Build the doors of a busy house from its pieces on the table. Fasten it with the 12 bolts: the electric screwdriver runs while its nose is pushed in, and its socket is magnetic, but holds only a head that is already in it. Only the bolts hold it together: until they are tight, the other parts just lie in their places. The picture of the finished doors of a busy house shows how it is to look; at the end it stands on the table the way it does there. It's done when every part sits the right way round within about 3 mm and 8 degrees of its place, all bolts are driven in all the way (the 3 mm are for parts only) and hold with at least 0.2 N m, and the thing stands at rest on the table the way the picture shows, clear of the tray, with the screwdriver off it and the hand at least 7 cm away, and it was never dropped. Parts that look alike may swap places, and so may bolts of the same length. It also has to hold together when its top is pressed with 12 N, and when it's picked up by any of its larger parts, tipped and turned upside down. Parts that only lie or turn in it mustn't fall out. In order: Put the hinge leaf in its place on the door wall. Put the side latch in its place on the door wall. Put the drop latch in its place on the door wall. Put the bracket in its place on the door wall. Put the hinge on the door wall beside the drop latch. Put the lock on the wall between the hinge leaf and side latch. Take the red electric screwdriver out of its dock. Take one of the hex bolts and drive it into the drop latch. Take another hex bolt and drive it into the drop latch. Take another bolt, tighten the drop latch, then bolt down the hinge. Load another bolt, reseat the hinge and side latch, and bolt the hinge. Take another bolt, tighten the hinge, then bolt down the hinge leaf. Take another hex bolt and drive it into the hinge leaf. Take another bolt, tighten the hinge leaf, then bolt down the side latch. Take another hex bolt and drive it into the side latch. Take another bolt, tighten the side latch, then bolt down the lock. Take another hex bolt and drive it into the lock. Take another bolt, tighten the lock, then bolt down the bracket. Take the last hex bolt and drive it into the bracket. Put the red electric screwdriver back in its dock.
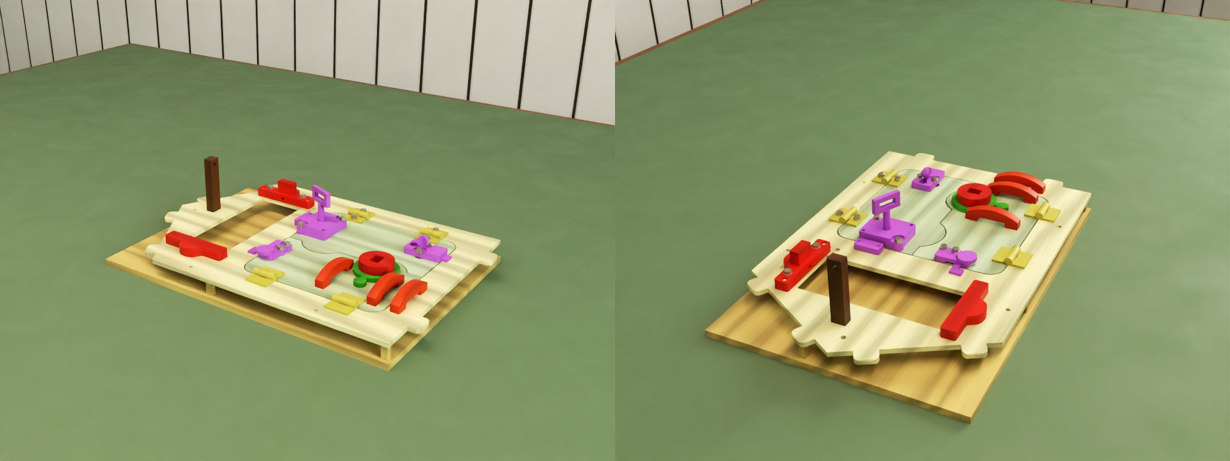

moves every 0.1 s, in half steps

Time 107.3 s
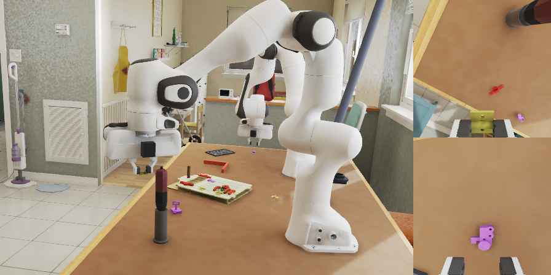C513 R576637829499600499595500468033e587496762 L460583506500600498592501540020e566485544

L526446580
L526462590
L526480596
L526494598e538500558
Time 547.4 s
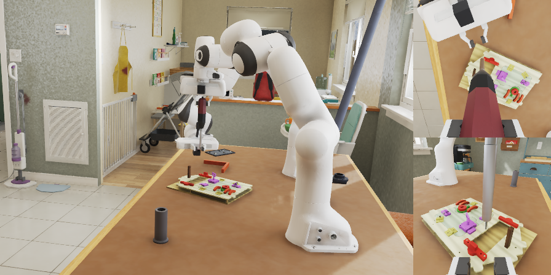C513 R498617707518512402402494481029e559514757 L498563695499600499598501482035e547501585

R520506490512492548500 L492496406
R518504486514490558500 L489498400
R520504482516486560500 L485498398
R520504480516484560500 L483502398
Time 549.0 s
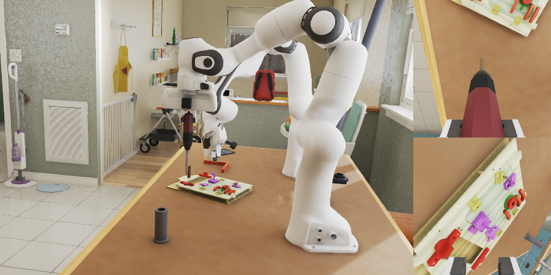C513 R516622686510575435535436431030e582490731 L485567609499600500598501481035e591483562

R524502472520456538500 L486502424e514500500
R524502470520452536500 L488500436
R522504472520450534500 L490500448
R524506470520450532500 L492500458
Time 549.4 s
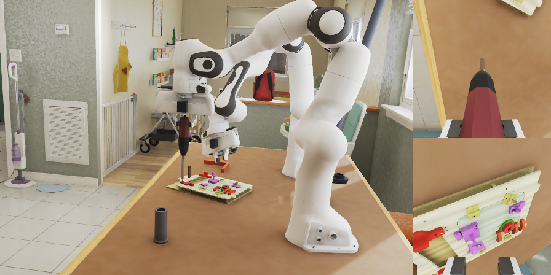C513 R521622680508587451573461444030e587488725 L483568595499600500598501482035e593483561

R526506472520450530500 L494498468
R528506474520448528500 L496500474
R526506474520446524500 L498500480
R524506474522446522500 L500500486
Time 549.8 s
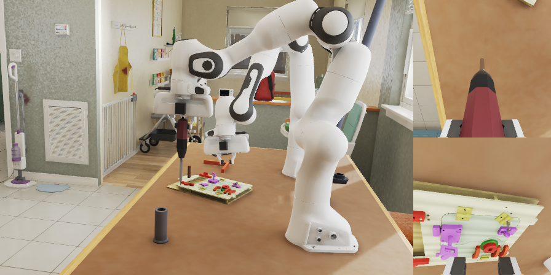C513 R527623674505594467596486474030e590487721 L482569589499600499598501482035e593483561

R522506474522444520500 L500498488
R520506476522444518500 L500498492
R518504478522444514500 L500496496
R516504480522446512500
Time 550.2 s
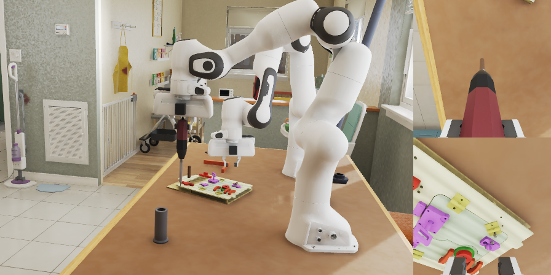C513 R532625669502599485599500515030e591487718 L482569587499600499598501482035e594483561

R514502484520448508500
R514506486518458506500 L500498500
R516510482510476504500
R518516480504490500500
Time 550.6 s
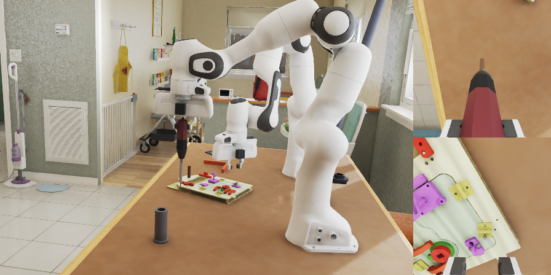C513 R534626666500600498590501543030e590488716 L482569587499600499598501482035e594483561

R510520486
R504522494
R500520500
R502514500
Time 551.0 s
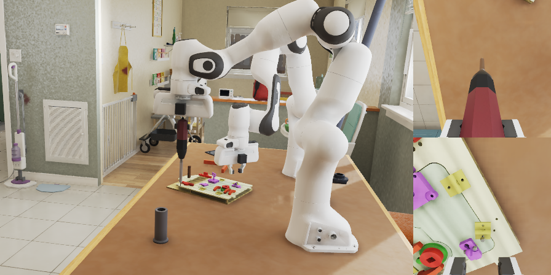C513 R536630663500600499589500545030e586490715 L482569587499600499598501482035e594483561

hold
hold
hold
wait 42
R500508502
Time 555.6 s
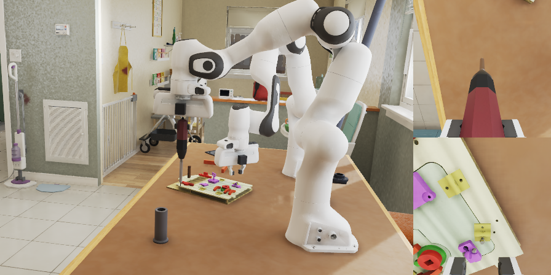C513 R536631663500600499589501545030e585490715 L482569587499600499598501482035e594483561

R500520502500500500503
R500526502
R502526500
R502522502
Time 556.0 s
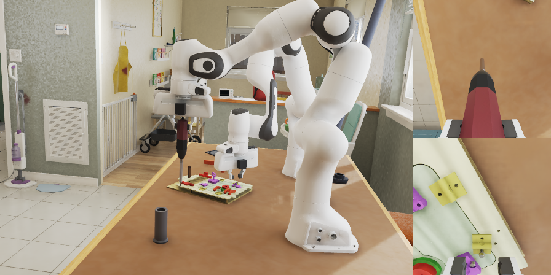C513 R537636664500600499589500545030e580493713 L482569587499600499598501482035e594483561

R500518502500500500503
R498512500500500500503
R500510500500500500495
R500508500
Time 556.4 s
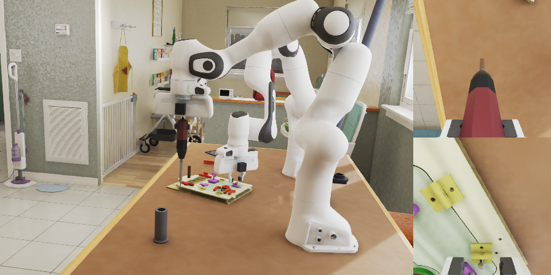C513 R537639664500600499589500545033e577495712 L482569587499600499598501482035e594483561

R498506502
R498504502
R500504500
hold
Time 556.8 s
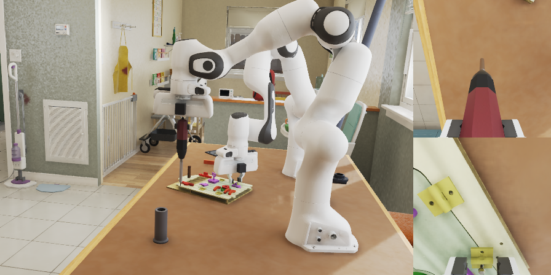C513 R536640664500600499589500545028e576496712 L482569587499600499598501482035e594483561

R500504500
hold
R500502500
R498502498
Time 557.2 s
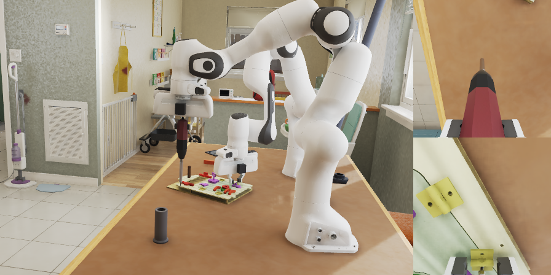C513 R536641664500600499589500545028e576496712 L482569587499600499598501482035e594483561

hold
R500502500
R502502500
hold
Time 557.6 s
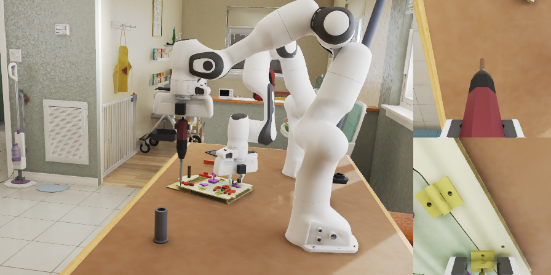C513 R536641664500600499589500545028e575496711 L482569587499600499598501482035e594483561

hold
hold
R500500502500500500472
hold
hold
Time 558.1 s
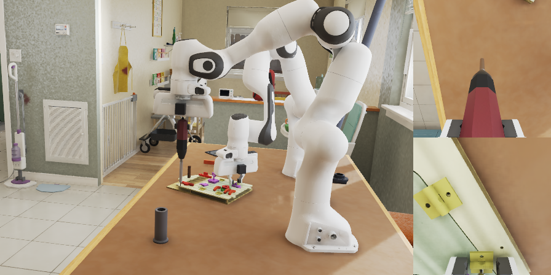C513 R536641664500600499589500545021e575496711 L482569587499600499598501482035e594483561

hold
hold
hold
hold
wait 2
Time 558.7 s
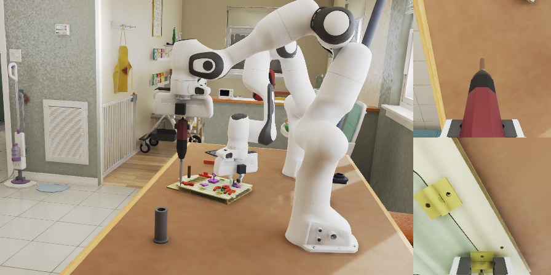C513 R536641664500600499589500545020e575496711 L482569587499600499598501482035e594483561

hold
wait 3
R500500500500502500500
R500500500500512500500
R502500502500522500500
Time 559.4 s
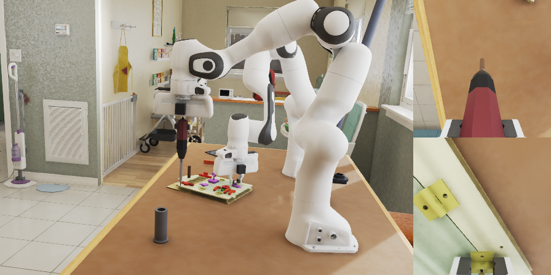C513 R536641664500600499592500540020e575496711 L482569587499600499598501482035e594483561

R504498502500528500500
R504498500500528500500
R502500498500526500500
R502502500500528500500
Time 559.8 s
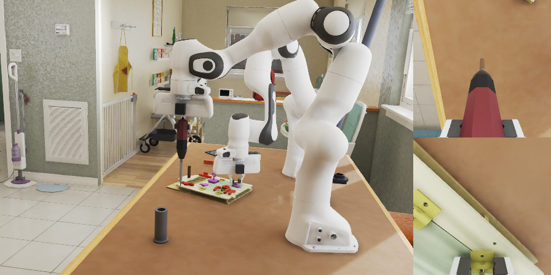C513 R537641664500600499598500519020e577496710 L482569587499600499598501482035e594483561

R502502500500528500500
R502500498500526500500
R502500498500526500500
R502500498500528500500
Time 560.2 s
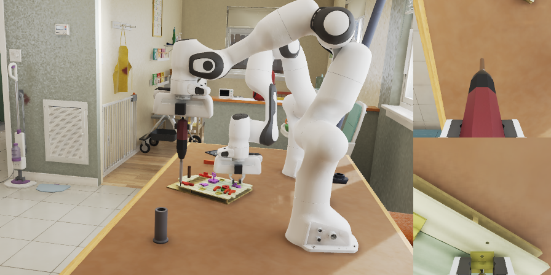C513 R537641664500600499600500498020e578496709 L482569587499600499598501482035e594483561

R504500500500528500500
R502500500500526502500
R502500500500526500500
R502498498500528500500
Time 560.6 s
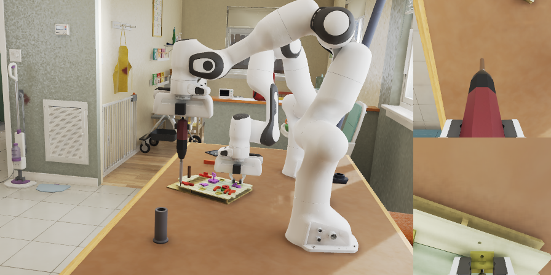C513 R538641664499600499597500477020e579495707 L482569587499600499598501482035e594483561

R502498498500528500500
R502500498500526500500
R502500498500526500500
R502500498500528500500
